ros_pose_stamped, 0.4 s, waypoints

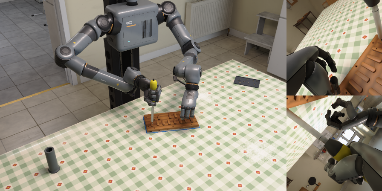R 630 -232 199, 84 -54 -4, 54 84 -6, 0, tips 38 57 105, 24 36 71, 6 36 70, -12 32 64. L 666 -66 70, 0 -1 -100, -72 70 0, 1, tips 17 -34 107, 25 -59 109, 6 -44 75, -13 -40 67. Base. Camera 1553 -824 950, -72 43 -55, 52 86 -2
right_pose: {position: {x: 0.6297, y: -0.2322, z: 0.1988}, orientation: {x: 0.185, y: 0.696, z: -0.216, w: 0.659}}
right_gripper: {position: 0.0000}
right_thumb: {thumb_x: 0.0378, thumb_y: 0.0575, thumb_z: 0.1053}
right_index: {index_x: 0.0240, index_y: 0.0363, index_z: 0.0707}
right_middle: {middle_x: 0.0056, middle_y: 0.0356, middle_z: 0.0699}
right_ring: {ring_x: -0.0124, ring_y: 0.0318, ring_z: 0.0644}
left_pose: {position: {x: 0.6656, y: -0.0664, z: 0.0696}, orientation: {x: 0.390, y: -0.921, z: 0.002, w: 0.002}}
left_gripper: {position: 0.0012}
left_thumb: {thumb_x: 0.0171, thumb_y: -0.0336, thumb_z: 0.1073}
left_index: {index_x: 0.0250, index_y: -0.0588, index_z: 0.1091}
left_middle: {middle_x: 0.0056, middle_y: -0.0438, middle_z: 0.0746}
left_ring: {ring_x: -0.0131, ring_y: -0.0401, ring_z: 0.0669}
base: {forward: 0.0000, left: 0.0000, turn_left: 0.000}

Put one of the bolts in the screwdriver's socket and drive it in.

right_pose: {position: {x: 0.6296, y: -0.2332, z: 0.1957}, orientation: {x: 0.186, y: 0.698, z: -0.215, w: 0.657}}
right_thumb: {thumb_x: 0.0370, thumb_y: 0.0617, thumb_z: 0.1032}
right_index: {index_x: 0.0250, index_y: 0.0444, index_z: 0.0572}
right_middle: {middle_x: 0.0056, middle_y: 0.0448, middle_z: 0.0561}
right_ring: {ring_x: -0.0134, ring_y: 0.0430, ring_z: 0.0528}
left_pose: {position: {x: 0.6653, y: -0.0664, z: 0.0699}, orientation: {x: 0.390, y: -0.921, z: 0.002, w: 0.002}}
left_gripper: {position: 0.0011}
left_thumb: {thumb_x: 0.0169, thumb_y: -0.0343, thumb_z: 0.1072}
left_index: {index_x: 0.0249, index_y: -0.0588, index_z: 0.1092}
left_middle: {middle_x: 0.0056, middle_y: -0.0438, middle_z: 0.0747}
left_ring: {ring_x: -0.0131, ring_y: -0.0402, ring_z: 0.0666}
